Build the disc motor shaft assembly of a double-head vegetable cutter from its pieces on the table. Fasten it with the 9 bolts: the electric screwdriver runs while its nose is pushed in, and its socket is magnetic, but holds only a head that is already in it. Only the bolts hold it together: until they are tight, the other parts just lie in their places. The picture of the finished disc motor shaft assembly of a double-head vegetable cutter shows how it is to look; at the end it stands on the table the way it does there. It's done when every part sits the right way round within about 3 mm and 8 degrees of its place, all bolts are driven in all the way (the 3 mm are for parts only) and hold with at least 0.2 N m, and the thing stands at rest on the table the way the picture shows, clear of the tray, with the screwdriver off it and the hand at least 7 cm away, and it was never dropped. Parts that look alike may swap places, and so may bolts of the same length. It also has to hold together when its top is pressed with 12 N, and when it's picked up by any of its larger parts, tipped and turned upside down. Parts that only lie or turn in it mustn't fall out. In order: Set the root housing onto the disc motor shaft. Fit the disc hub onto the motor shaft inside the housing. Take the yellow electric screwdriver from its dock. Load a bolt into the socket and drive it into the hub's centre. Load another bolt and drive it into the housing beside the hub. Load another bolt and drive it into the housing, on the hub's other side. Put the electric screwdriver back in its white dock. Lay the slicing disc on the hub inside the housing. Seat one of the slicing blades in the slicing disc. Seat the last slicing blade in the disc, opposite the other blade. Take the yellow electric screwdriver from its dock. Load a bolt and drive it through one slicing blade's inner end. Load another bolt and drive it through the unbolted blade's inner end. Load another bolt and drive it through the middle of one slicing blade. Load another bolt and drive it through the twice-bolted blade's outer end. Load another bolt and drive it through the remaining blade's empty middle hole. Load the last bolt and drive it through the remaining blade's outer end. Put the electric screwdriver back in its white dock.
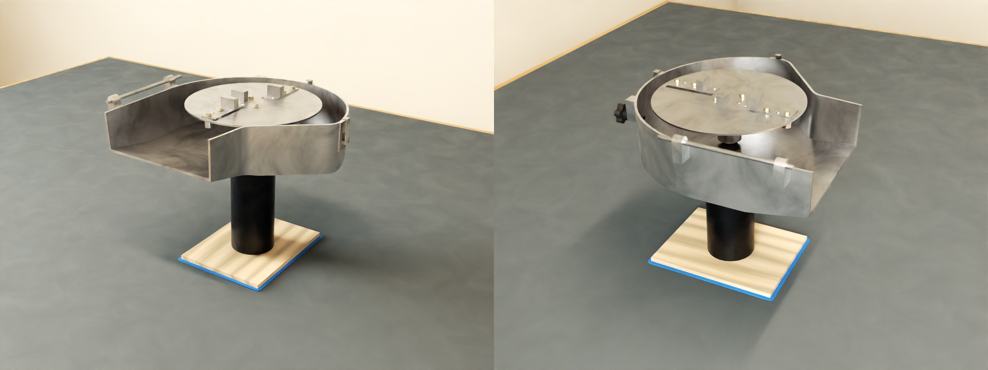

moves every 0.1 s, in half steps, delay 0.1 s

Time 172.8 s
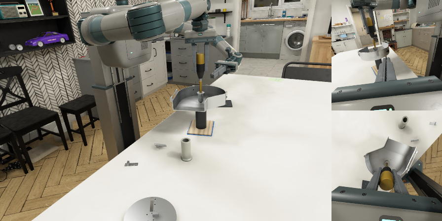C524 R538567498500600501401500511036e486507430 L562590552431516429428500569002e573543669

R501496502
R501496504
R496496505
R492496503
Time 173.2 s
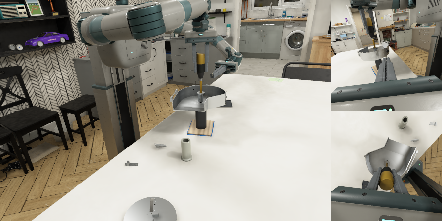C524 R538567498500600501401500511036e487506430 L562590552431516429428500569002e573543669

hold
R493496498
R496496495
R499496496
